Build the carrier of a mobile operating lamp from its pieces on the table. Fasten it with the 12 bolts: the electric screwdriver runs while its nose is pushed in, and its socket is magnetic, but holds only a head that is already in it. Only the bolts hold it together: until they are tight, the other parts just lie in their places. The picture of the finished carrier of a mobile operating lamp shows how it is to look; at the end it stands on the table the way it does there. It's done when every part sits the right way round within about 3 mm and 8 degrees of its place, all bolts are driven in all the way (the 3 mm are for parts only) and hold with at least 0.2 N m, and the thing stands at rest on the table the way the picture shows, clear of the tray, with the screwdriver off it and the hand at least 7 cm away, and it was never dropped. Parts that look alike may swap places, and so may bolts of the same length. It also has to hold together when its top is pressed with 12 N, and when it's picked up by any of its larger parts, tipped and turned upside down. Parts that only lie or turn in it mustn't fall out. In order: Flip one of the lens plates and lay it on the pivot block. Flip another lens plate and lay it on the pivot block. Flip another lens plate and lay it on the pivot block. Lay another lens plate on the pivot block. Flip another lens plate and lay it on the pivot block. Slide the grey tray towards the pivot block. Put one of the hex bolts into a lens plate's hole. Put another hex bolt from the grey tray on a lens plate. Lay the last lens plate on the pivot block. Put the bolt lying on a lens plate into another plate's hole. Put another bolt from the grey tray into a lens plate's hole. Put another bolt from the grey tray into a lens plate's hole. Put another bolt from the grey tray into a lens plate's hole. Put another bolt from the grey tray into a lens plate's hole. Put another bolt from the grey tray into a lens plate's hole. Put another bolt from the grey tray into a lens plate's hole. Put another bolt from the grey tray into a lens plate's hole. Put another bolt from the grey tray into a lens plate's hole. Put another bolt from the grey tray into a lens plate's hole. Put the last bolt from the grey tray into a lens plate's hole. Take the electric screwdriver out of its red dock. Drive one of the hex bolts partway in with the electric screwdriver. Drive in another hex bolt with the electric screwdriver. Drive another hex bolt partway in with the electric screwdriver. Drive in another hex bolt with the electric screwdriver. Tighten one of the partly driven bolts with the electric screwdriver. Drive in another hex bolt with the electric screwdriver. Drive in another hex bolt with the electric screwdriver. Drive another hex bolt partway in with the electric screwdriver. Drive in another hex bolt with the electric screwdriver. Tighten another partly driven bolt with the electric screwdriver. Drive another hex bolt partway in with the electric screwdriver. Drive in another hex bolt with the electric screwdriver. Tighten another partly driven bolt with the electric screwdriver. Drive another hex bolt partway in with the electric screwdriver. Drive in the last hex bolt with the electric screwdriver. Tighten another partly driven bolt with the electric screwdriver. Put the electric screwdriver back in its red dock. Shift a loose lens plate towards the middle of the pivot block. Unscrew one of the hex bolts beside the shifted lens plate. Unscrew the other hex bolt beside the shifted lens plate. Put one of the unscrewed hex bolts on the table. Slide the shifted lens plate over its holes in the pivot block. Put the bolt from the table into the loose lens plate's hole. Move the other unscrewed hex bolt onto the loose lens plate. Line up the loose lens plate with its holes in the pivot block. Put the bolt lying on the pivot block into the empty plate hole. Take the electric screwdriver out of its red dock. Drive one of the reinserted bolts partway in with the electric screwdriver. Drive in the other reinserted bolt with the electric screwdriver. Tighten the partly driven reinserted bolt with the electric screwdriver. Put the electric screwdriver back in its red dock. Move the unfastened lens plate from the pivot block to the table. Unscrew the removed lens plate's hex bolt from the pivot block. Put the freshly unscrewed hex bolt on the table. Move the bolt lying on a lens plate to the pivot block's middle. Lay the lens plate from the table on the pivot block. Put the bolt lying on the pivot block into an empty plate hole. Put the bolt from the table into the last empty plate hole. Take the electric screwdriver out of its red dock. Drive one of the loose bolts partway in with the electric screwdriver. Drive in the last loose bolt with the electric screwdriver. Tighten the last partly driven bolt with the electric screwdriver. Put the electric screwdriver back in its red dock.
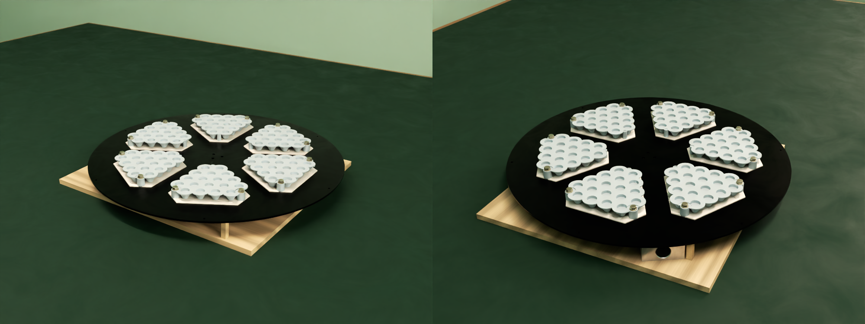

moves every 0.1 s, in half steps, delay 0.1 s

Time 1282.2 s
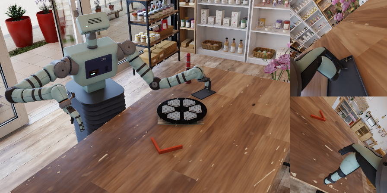C529 R396717574502600499570498428081t513489603i518587605m503589605e307683608 L596750711516598488441499420000t517463568i514458605m505463562e503728703

L490500498
L492500497
L493500499i500501500
L494494500
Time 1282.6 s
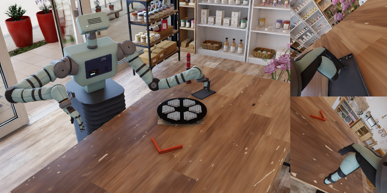C529 R396717574502600499570498428081t513489603i518587605m503589605e307683608 L594750710516598488440499420000t517463568i514459605m505463562e501729702

L499486501
L500476503
L500470503
L499472501
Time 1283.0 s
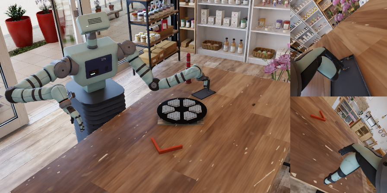C529 R396717574502600499570498428081t513489603i518587605m503589605e307683608 L594746710515598488440499420000t517463568i514460604m505463562e502728701

L499478501
L499486501
hold
hold
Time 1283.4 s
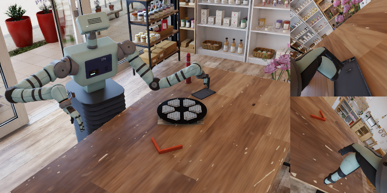C529 R396717574502600499570498428081t513489603i518587605m503589605e307683608 L594744710515598488441499420000t517463568i514460605m505463562e502727700

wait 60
Lt500500502i499496501
Lt499502515i498483503
Lt497517532i497466503
Lt496541534i499460501
Lt496545521i500464496
Lt498532506
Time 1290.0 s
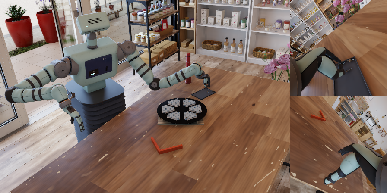C529 R396717574502600499570498428081t513489603i518587605m503589605e307683608 L594744710515598488441499420028t514485603i512427608m505463562e502727700

Lt499516498
hold
hold
hold
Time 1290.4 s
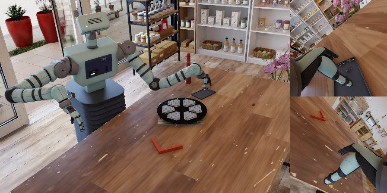C529 R396717574502600499570498428081t513489603i518587605m503589605e307683608 L594744710515598488441499420058t512510603i513415605m505463562e502727700

Lt500492500i500504499
L499498501t500488496i500510492
L499502501497502500500t500485490i500512491
L496504501496504499500t500487487i500511487
L494504503496504499500t501489490i501510492
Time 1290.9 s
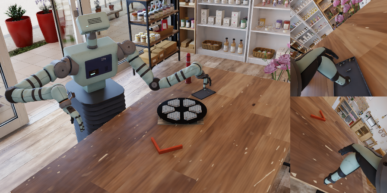C529 R396717574502600499570498428081t513489603i518587605m503589605e307683608 L594744710515598486440498420038t513496598i513427598m505463562e502728700

L494504503497504500500t501489495i501510495
L494506500497504500500t501490498i501509498
L494506500496504499500t501488500i501511500
L494506500496504499500i501510500
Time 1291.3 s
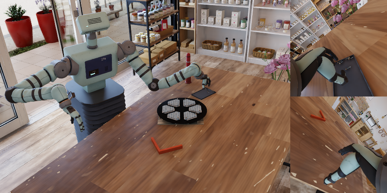C529 R396717574502600499570498428081t513489603i518587605m503589605e307683608 L593746710515597483437497422019t514483591i514439591m505463562e500729701

L494504500496504499500t501494500i501505500
L496504501499504499500t500496500i500504500
L496502501499504499500t500502499i500502499
Lt500498497i502510496m500500498
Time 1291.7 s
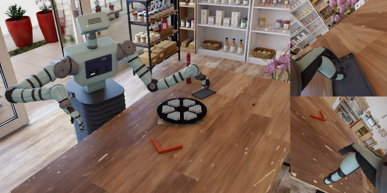C529 R396717574502600499570498428081t513489603i518587605m503589605e307683608 L592748710516597481435496424007t514475591i515446592m505463562e498731702

L499498501t501489493i503516491m500500497
L499498501t502482491i504518489
Lt500502502i498493503m500500502
Lt500505503i498489506
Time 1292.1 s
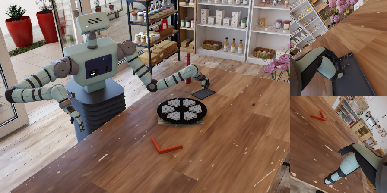C529 R396717574502600499570498428081t513489603i518587605m503589605e307683608 L591748710516597480434496425000t515468586i517459586m505463560e498731702

Li498490505m500500502
Lt500503502
hold
hold
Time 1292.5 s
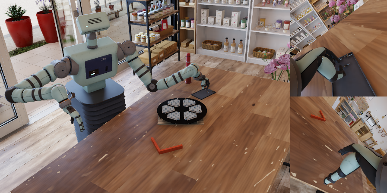C529 R396717574502600499570498428081t513489603i518587605m503589605e307683608 L591748710516597480434496425005t515474590i515448591m505463562e498731702

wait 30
Lt499503500i499496500
Lt499505500i499495500
L501496501
hold
Lt500501500i500499500
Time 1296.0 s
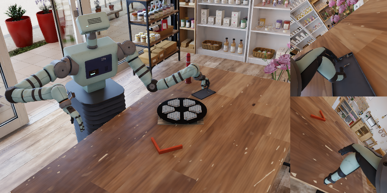C529 R396717574502600499570498428081t513489603i518587605m503589605e307683608 L592748710516597480434496425012t514478590i514444592m505463562e498731702

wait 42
Li500501500
L499498501t500496500i500503500
L499500501t500497499i500503499
L501504499500502500500t501495498i501505498m500500498
L504506499t501494498i501505498m500500497
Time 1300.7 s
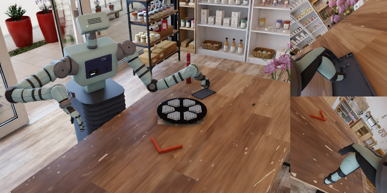C529 R396717574502600499570498428081t513489603i518587605m503589605e307683608 L592748709516597480434496425009t514476590i515445591m505463562e498731702

L504506499499502501500
L503504497499504501500i500503499m500500497
L503504497500504500500t500497500i500503500m500500497e503502511
L504504496t500498500i500503500
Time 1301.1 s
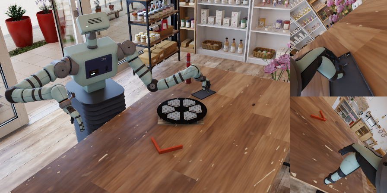C529 R396717574502600499570498428081t513489603i518587605m503589605e307683608 L593750708515597480432495427001t515471588i515450589m505463558e499731704

L503506497500502500500t500497500i500503500m500500497
L503506497t499504502i499496502m500500503
L501506499499502499500t500505502
L499506501
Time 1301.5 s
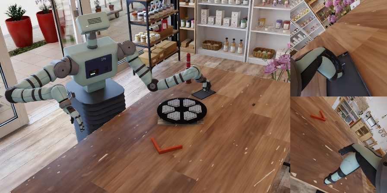C529 R396717574502600499570498428081t513489603i518587605m503589605e307683608 L594752707515597480431495427000t515470589i515450591m505464557e499731705

L499508501m500500502
L499508501m500500502
L499508501
L499506501m500500502
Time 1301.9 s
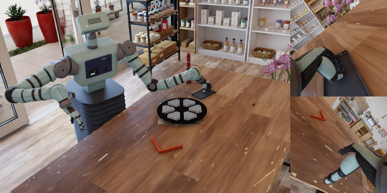C529 R396717574502600499570498428081t513489603i518587605m503589605e307683608 L594754707515597479431495428006t515474591i515448591m505464561e498732705

L499496501
hold
hold
hold
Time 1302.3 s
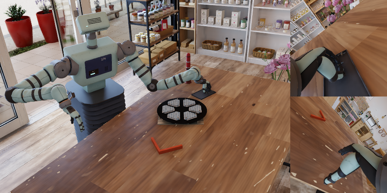C529 R396717574502600499570498428081t513489603i518587605m503589605e307683608 L594754707515597479431495428006t515474591i515447592m505464562e498732705

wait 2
L499500501
L499502501
Lt500499500i500501500
L500502503t500497499i501503499m500500499
Lt500494498i501505498m500500497
L499502501i501506498
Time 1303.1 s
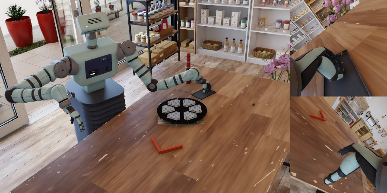C529 R396717574502600499570498428081t513489603i518587605m503589605e307683608 L593754708515597479431495428004t515473590i515449591m505464562e498732705

Lt500495498m500500497
Lm500500497
Lt500497499i500502500
Li500502500m500500497
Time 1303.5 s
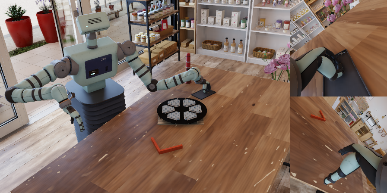C529 R396717574502600499570498428081t513489603i518587605m503589605e307683608 L593754708515597479431495428000t515467588i516454589m505464558e498732705

Lt500498500i500502500
Lt500500501i500501501
Lt500499500m500499499
hold
